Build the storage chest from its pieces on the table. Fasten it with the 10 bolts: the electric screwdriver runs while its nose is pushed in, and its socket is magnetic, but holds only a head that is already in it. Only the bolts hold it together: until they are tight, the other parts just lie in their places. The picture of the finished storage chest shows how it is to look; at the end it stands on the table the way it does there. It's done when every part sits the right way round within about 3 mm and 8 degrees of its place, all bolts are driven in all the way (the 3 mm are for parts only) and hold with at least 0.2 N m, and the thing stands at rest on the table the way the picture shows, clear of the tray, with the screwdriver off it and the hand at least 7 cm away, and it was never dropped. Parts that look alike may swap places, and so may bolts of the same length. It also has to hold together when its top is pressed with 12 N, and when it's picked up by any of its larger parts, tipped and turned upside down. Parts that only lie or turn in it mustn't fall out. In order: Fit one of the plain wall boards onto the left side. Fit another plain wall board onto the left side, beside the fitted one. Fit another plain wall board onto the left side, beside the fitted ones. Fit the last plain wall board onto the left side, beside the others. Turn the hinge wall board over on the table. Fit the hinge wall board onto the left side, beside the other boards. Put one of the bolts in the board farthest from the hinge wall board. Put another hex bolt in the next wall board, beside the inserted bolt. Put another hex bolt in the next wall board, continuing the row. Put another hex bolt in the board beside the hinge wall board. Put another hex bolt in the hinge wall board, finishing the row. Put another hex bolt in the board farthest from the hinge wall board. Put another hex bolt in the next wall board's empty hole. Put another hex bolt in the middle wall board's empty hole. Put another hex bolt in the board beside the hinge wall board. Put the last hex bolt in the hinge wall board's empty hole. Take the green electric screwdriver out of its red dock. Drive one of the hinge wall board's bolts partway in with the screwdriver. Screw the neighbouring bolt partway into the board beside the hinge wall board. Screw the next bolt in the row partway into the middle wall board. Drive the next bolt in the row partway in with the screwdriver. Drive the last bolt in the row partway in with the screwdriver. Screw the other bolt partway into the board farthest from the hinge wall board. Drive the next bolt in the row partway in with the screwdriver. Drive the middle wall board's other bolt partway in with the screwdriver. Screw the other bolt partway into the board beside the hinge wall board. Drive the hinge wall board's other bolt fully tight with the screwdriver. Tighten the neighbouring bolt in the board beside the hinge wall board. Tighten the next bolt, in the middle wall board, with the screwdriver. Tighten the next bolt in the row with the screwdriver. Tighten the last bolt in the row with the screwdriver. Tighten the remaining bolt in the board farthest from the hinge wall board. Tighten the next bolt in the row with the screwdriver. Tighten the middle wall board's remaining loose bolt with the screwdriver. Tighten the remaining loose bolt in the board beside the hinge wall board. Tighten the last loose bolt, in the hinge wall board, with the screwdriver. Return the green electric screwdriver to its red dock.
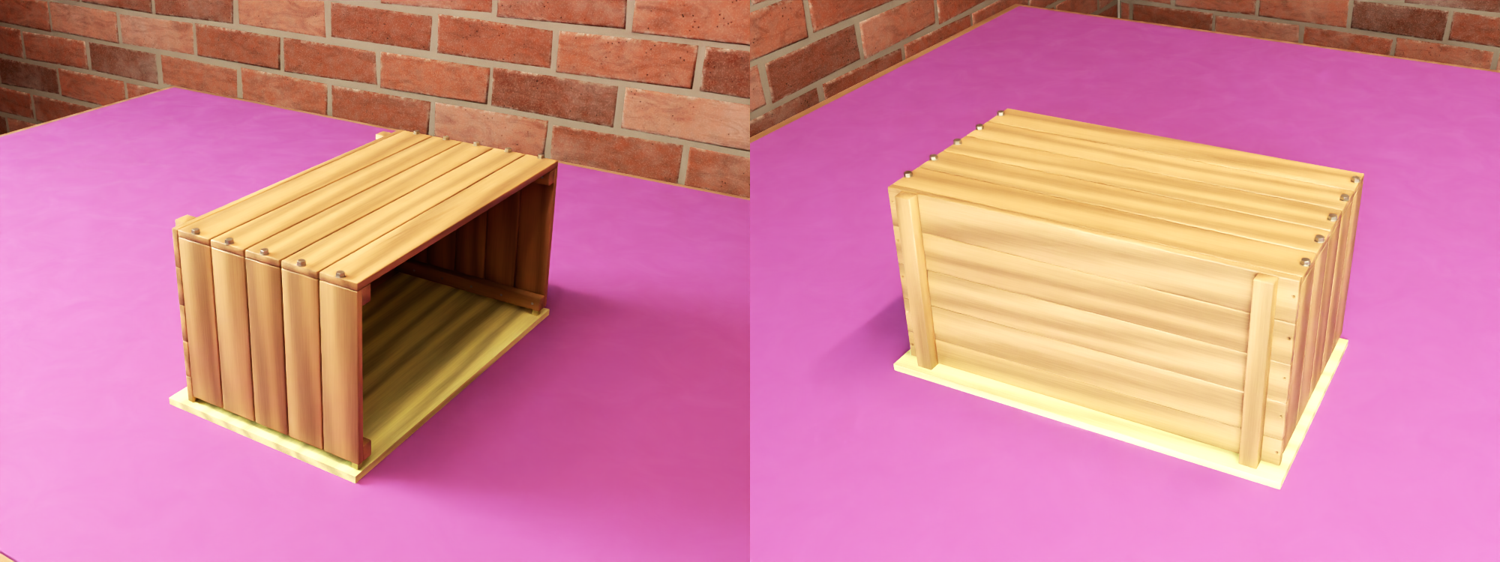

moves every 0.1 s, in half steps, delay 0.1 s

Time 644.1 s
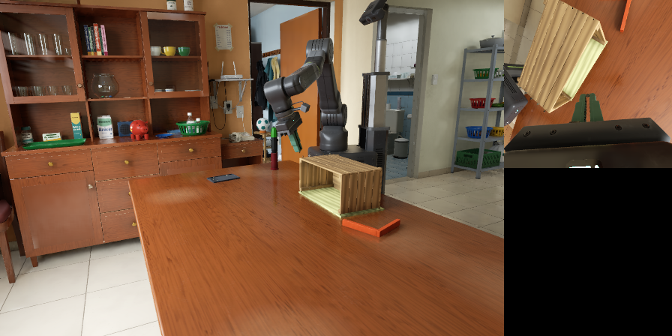C513 R554559546535593512459527413006e579467612

R600502464484462490500
R599506469484464490500
R599508474484464490500
R602508477486464489500
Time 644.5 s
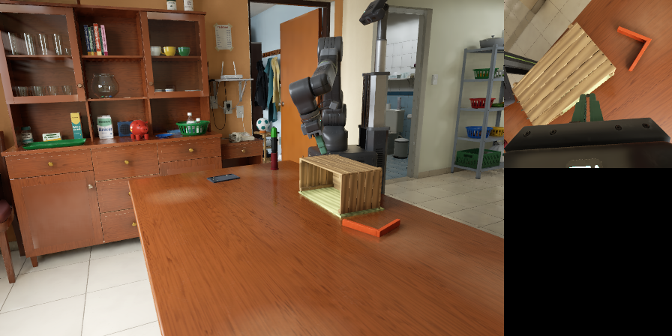C513 R574561540538592512484519403006e589466609

R602508480486464489500
R602510483486464489500
R600510487486464489500
R599512491487466487500
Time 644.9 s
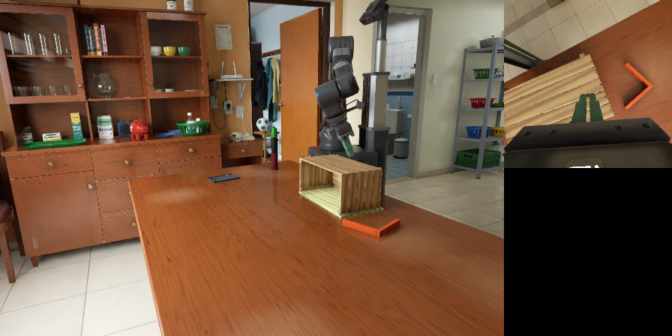C513 R599564535542590514517508402006e599466606

R589516498489470489500
R571520503490476490500
R547524504493484493500
R525528503497490497500
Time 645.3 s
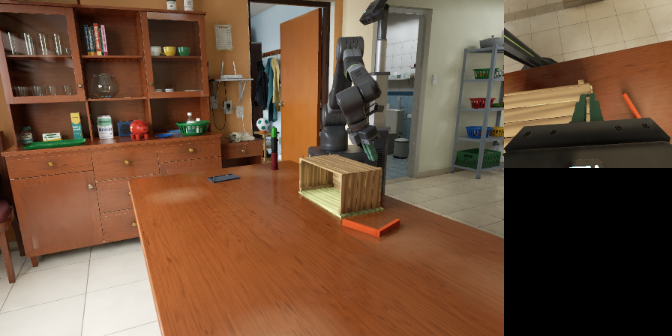C513 R613569535545588516533500406006e606468604

R508522503
R499514501
hold
hold
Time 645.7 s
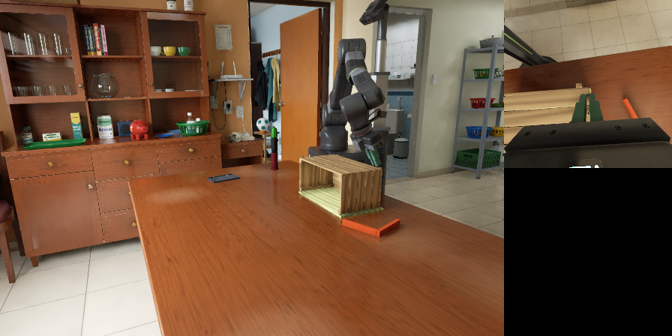C513 R614571535545588516534500406006e606469603

hold
hold
R500500503
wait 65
R497502503
R496506501
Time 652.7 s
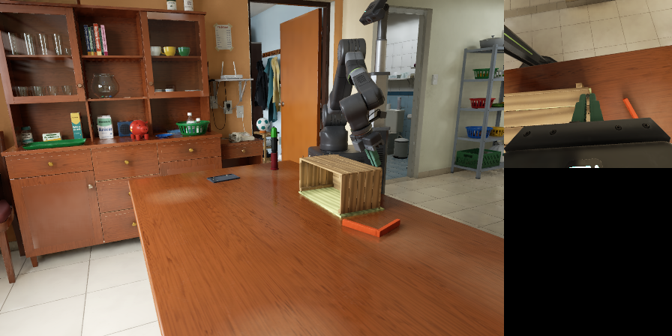C513 R613572536545588516534500406006e606469603

R496508501
hold
R500502503
hold
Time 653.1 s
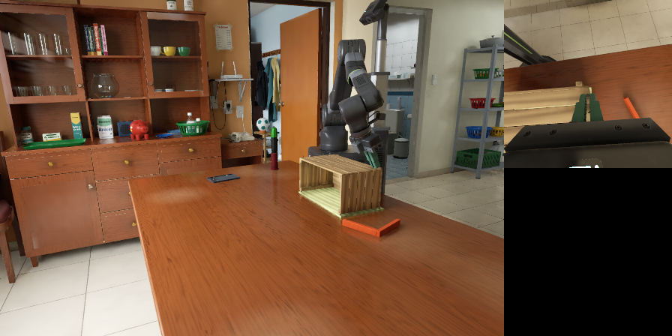C513 R613573535545588516534500406006e606470602

R499500501
R499500501
hold
R500500503
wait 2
R500500503
hold
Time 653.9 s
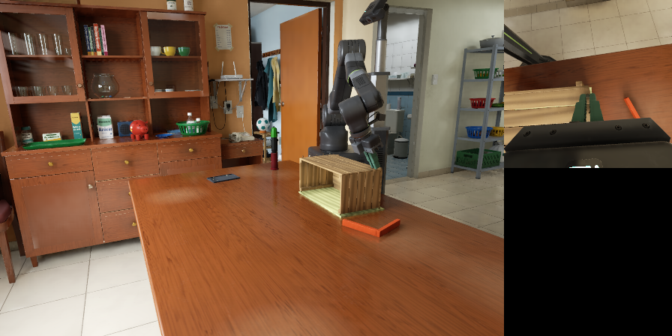C513 R613574536545588516534500406006e606470602

hold
R499502501
hold
hold
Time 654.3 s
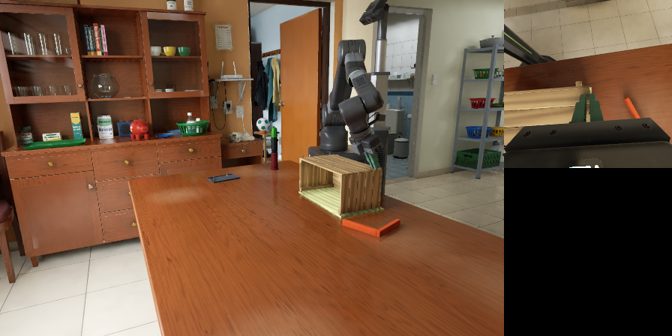C513 R613574536545588516534500406006e606470602

hold
hold
hold
hold
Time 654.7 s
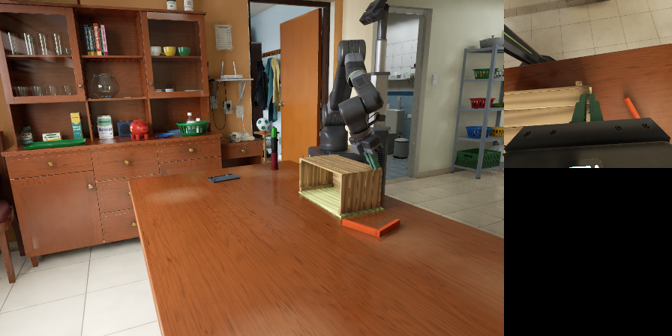C513 R613574536545588516534500406006e606470602

hold
R500498503
hold
hold
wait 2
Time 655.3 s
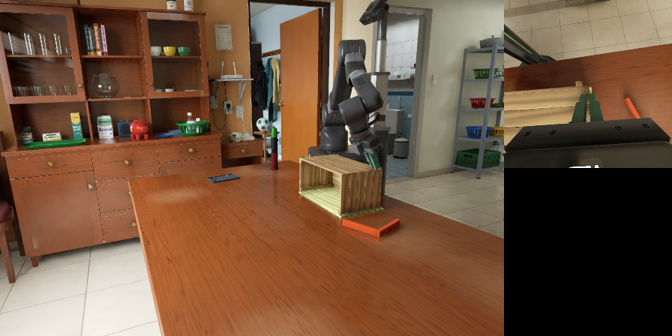C513 R613574536545588516534500406006e606470602

hold
hold
hold
hold
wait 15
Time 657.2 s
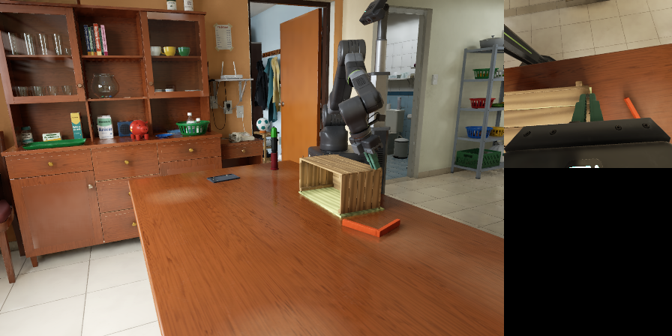C513 R613574536545588516534500406006e606470602

R500500503500500500514
hold
hold
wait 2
R499498501
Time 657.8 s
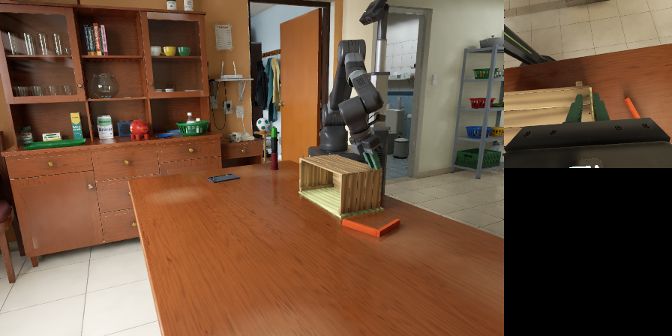C513 R613574536545588516534500406020e606470602

hold
hold
hold
hold
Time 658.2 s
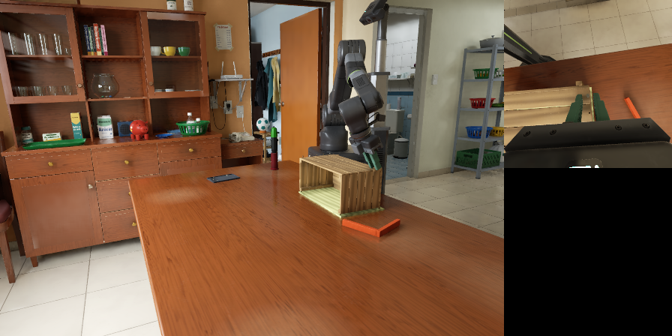C513 R613574536545588516534500406020e606470602

hold
hold
hold
hold
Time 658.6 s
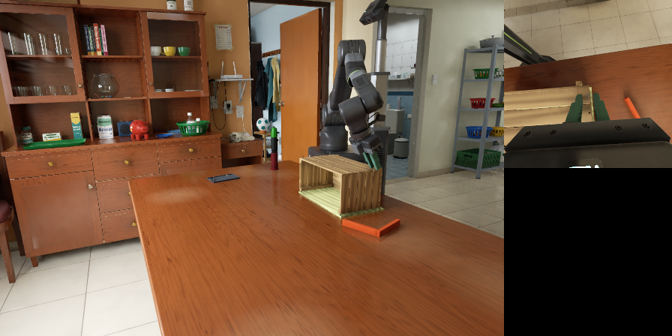C513 R613574536545588516534500406020e606470602

hold
hold
hold
hold
